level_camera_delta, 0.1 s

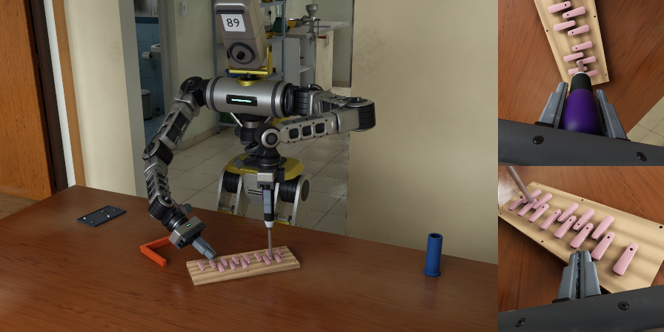R -129 799 1511, 73 56 -40, -48 0 -88, 2. L 44 647 1508, 1 100 0, 20 0 98, 34. Base. Camera 829, -1 33 94, 100 2 0

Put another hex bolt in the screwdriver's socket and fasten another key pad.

R499506500501500501502 L500500500500500501490 B500500500
